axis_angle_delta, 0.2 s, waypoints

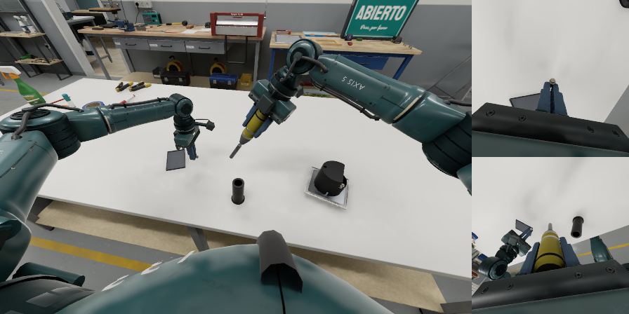R 516 42 243, -3 45 -89, -49 -78 -38, 37. L 538 265 68, -5 -3 -100, -100 0 5, 4. Base. Camera 109 15 533, 69 13 -71, 18 -98 0

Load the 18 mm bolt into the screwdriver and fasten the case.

right position: 2.1 -0.2 -1.4; rotation: 0.69 0.34 -0.64 9.4; gripper: 0.0
left position: 0.4 -5.7 0.8; rotation: -0.99 0.07 -0.10 10.9; gripper: 0.0
base: 0.0 0.0 0.0
